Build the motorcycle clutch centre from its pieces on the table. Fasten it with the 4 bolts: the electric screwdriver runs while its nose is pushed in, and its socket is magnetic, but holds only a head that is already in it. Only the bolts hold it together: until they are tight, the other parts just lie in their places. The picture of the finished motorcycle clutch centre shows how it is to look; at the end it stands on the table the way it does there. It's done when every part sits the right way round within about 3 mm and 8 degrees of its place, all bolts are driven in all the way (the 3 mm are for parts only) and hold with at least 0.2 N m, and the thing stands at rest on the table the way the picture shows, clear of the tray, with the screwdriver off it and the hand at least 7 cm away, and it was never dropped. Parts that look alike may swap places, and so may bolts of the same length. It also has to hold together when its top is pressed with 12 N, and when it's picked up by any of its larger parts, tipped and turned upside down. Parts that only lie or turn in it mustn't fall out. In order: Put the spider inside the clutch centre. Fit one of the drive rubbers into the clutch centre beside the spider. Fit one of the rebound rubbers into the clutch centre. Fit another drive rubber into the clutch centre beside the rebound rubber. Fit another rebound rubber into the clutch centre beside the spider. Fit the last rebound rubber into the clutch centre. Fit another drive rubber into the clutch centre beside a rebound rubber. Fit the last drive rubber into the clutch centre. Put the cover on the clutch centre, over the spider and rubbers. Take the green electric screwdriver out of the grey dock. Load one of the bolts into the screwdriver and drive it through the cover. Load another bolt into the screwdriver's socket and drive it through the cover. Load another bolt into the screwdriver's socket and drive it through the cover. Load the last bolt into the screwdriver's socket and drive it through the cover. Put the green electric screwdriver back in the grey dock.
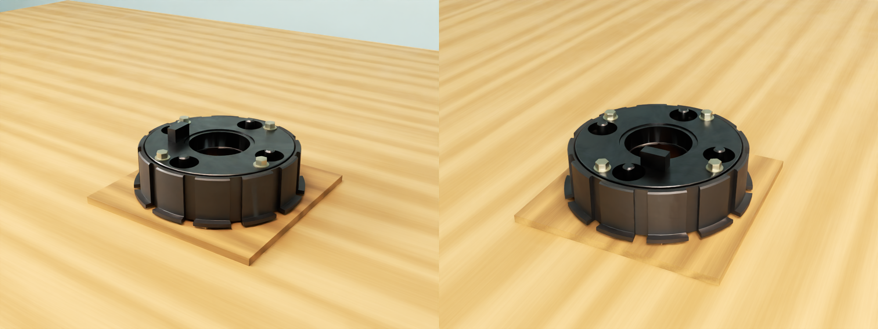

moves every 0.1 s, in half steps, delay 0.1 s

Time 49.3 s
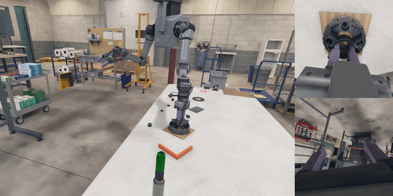C519 R389554633428558463563534430094e486555715 L557616479500600501423501436023e571550567

L499508498
L500508498
L500508498
L500508500
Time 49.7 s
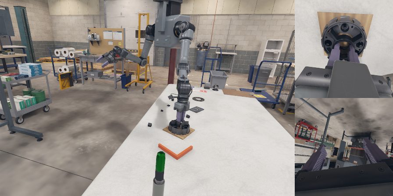C519 R389554633428558463563534430094e486555715 L557618479500600501423500436023e571550567

L500508500
L500508500
L499508498
L499508498
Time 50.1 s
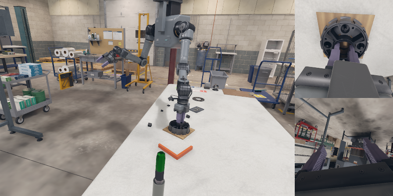C519 R389554633428558463563534430094e486555715 L557620479500600501423500436023e571550567

L498506500
L498504500
L498504500502500500500
hold
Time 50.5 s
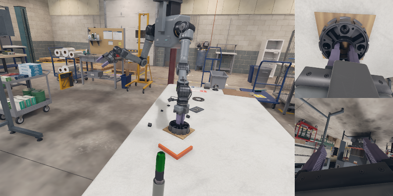C519 R389554633428558463563534430094e486555715 L557622479500600501423500436023e571549566

L503498495501500502500
L505500495501498502500
L506500499500496502500
L505500503498496501500
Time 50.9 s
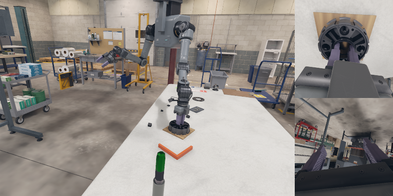C519 R389554633428558463563534430094e486555715 L557623479498600503423500436023e570549565

L503500505496498501500
L501502506495498497500
L497502505497498495500
L495502503501496496500
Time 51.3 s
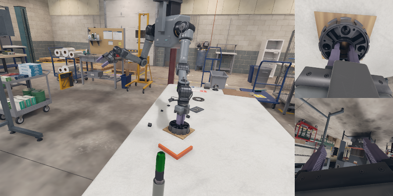C519 R389554633428558463563534430094e486555715 L557623479498600499425498434023e571550568

L494502501505496497500
L494502499505498497500
L497502497504498499500
L499502496505498503500
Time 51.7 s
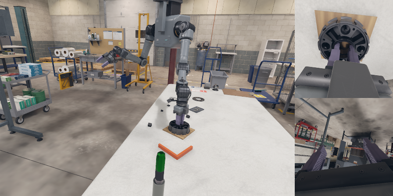C519 R389554633428558463563534430094e486555715 L556623479501600501426502432023e571549565

L503504495503496505500
L507504497499496504500
L506504499495496503500
L505502503494498501500
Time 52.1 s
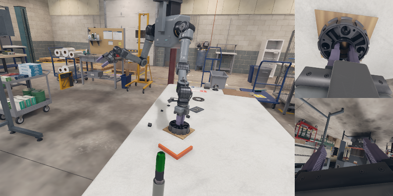C519 R389554633427558463563534430094e486555715 L557623479498600504428501431023e570548564

L505498505494498499500
L503498507497496497500
L499500506499496496500
L497500505501498494500
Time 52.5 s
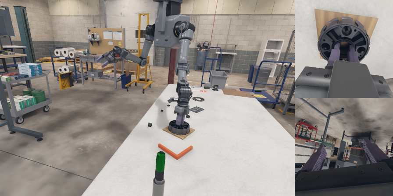C519 R389554632428558463563534430094e486555715 L557624479498600499429497429023e570550568

L495500503503498495500
L494500499507496496500
L497500497508496500500
L499500496505498503500
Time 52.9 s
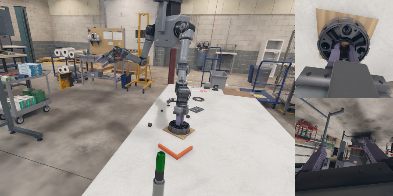C519 R389554633428558463563534430094e486555715 L556624479501600501431502428023e570549565

L501498496503498505500
L505496497501498506500
L504496499497498505500
L505498503496496501500
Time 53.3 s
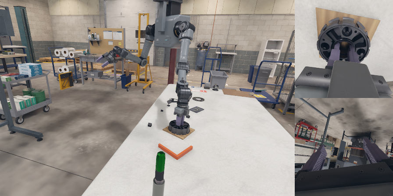C519 R389554633428558463563534430094e486555715 L557625479497600503432500427023e569549565

L503498505494496499500
L501500506497498497500
L497500505499498496500
L495502505501496494500
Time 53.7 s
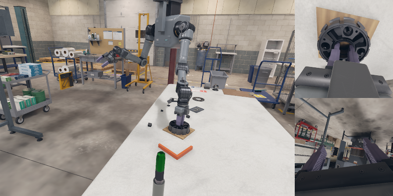C519 R389554633428558463563534430094e486555715 L557624479498600499433498426023e569550567

L496502501503496495500
L497502497507498497500
L499500498506498501500
L500498498503498503500
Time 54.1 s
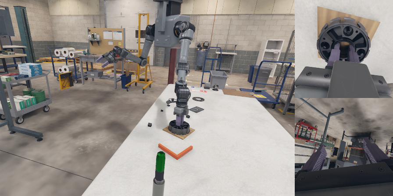C519 R389554633428558463563534430094e486555715 L556625479501600502435502424023e570548565

L502500499499494504500
L502500500498492501500
hold
L500500500500498500500
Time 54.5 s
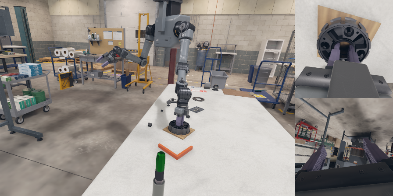C519 R389554633428558463563534430094e486555715 L556625479499600501438500421023e569549565

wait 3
L502500500500498500490
L502500500500498500490
L502500500500500500490
hold
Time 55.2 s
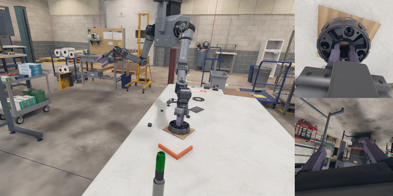C519 R389554633428558463563534430094e486555715 L557625479499600501439500421017e569549566

L500498498500500500492
hold
hold
hold
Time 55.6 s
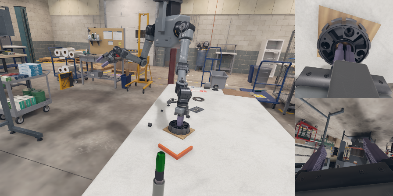C519 R389554633428558463563534430094e486555715 L557625479499600501439500421008e569549565

hold
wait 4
L498498500
L498492500
L498484500
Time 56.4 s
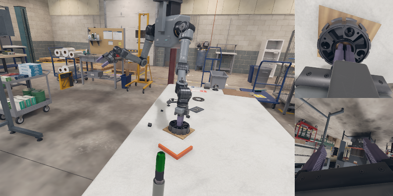C519 R389554633428558463563534430094e486555715 L557625479499600501439500421008e569549565

L500476498500500500540
L502466500500500500540
L501456502500500500540
L501454502500500500540
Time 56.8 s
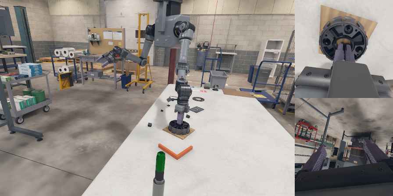C519 R389554633428558463563534430094e486555715 L557618479499600501439500421014e570550567

L500458500500500500539
L500468500
L500480500
L500490500
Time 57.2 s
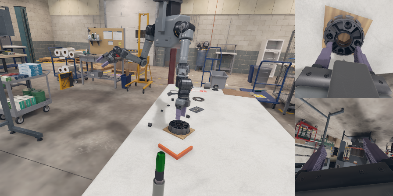C519 R389554633428558463563534430094e486555715 L557610479499600501439500421060e571550568

hold
L500500500
hold
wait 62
L500500502500502500500
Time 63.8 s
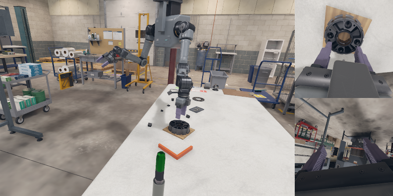C519 R389554633428558463563534430094e486555715 L557609479499600501439500421060e571550568

L499500504500504500500
L499500512500510498496
L500500525500516498500
L502500542499522498500
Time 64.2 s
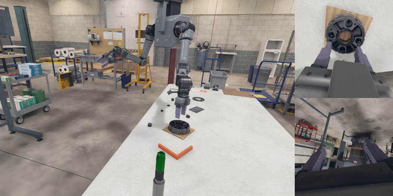C519 R389554633428558463563534430094e486555715 L556609482500600501433501426060e572551570

L504500554499530496506
L504502563499534494500
L504500563501536496500
L504500561501536496500
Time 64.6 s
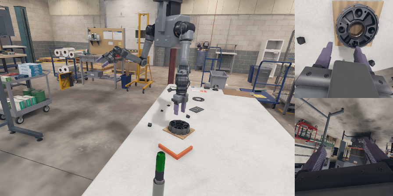C519 R389554633428558463563534430094e486555715 L557609493503600500419502441056e576555580

L504500561501536494500
L504500561501536494500
L504498561501536494500
L506498561503536495500
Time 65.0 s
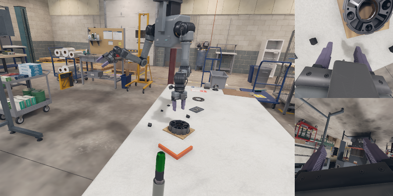C519 R389554633428558463563534430094e486555715 L558609506507600499406506466056e581558592

L507500563503536495500e515502557
L507500563503534497500
L506500563503534495500
L506500563503536495500
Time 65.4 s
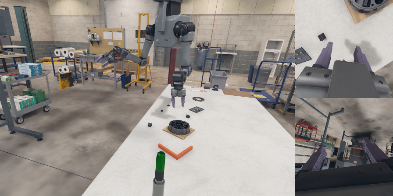C519 R389554633428558463563534430094e486555715 L560609522511599498401511496056e587558607

L506502563503536495500
L503502564503536495500
L503500564505536495500
L506500563505536495500
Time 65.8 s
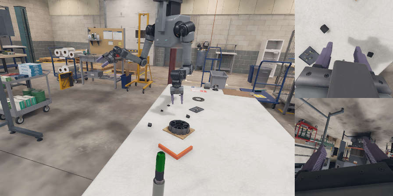C519 R389554633428558463563534430094e486555715 L561609535514599497403515521056e592556616

L506500563506536493500
L505498565506534493500
L506496563505534495500
L504498563505536495500
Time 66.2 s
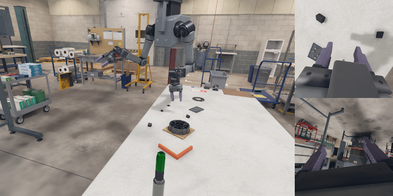C519 R389554633428558463563534430094e486555715 L563608549518598496413518546056e600553625

L502500562506536493500
L504500563506536493500
L506500563508534494500
L506500563508534494500
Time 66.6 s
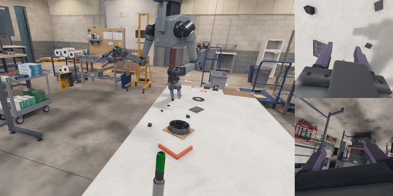C519 R389554633428558463563534430094e486555715 L564608562522597494430520569056e611547629

L504500563508534494500
L506500563508536494500
L506500561508536494500
L506502561510534494500
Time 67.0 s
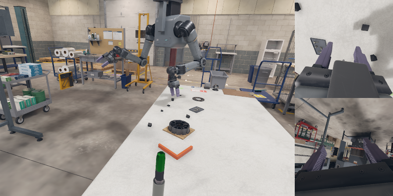C519 R389554633428558463563534430094e486555715 L565608576525597493452519586056e622542629

L505502565510534494500
L505500567510534494500
L505498565510534494500
L504498563510534492500
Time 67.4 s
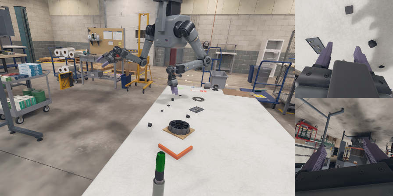C519 R389554633428558463563534430094e486555715 L566608592528596492481513597056e632537622

L506500561510534492500
L506500561510534492500
L506500563510534492500
L503502558510530494500
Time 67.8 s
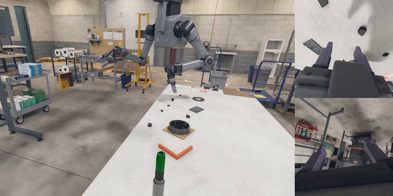C519 R389554633428558463563534430094e486555715 L568607605532594491508507599056e634536617

L502508550510524494500
L503516538507520496500
L502522525505514497500e490510489
L501526513502508499500
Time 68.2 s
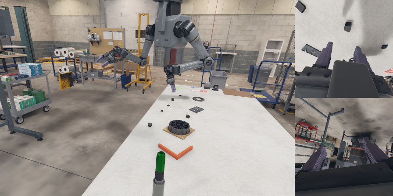C519 R389554633428558463563534430094e486555715 L568611614533594490523502597056e632538614

L499526506
L500520500
L500514500
L502508500
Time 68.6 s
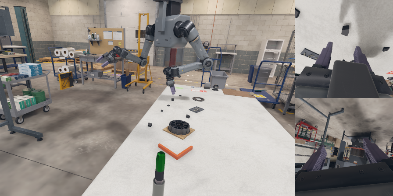C519 R389554633428558463563534430094e486555715 L568615614533594490525501597056e631540611

L500502500
hold
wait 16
L500502500
L500506500
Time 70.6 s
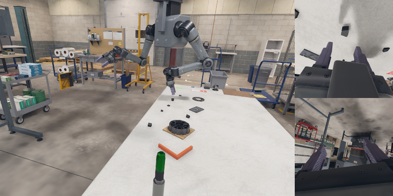C519 R389554633428558463563534430094e486555715 L568615615533594491524501597056e631540611

L499510498500500500476
L499516496
L499522496
L499526498
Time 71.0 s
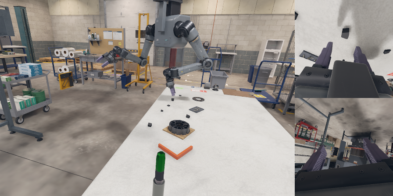C519 R389554633428558463563534430094e486555715 L568618614533594491524501597055e630541609

L496528499
L496528501
L498526500
L502522500
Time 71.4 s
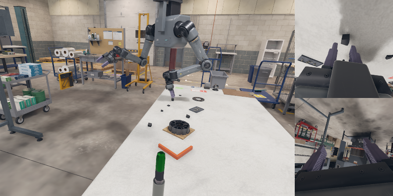C519 R389554633428558463563534430094e486555715 L567625614533594490524501597032e627543603

L502518500
L501516502
L500514502
L500508502
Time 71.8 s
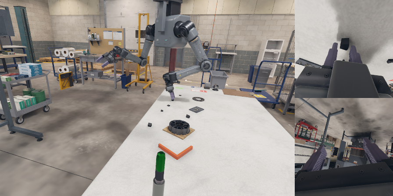C519 R389554633428558463563534430094e486555715 L568629614533594490525501597032e625544599

L500504500
hold
hold
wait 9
L500500500500500498480
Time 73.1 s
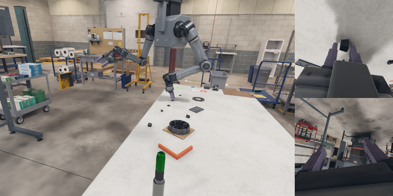C519 R389554633428558463563534430094e486555715 L568629614533594491524501597032e625544599

hold
hold
hold
hold
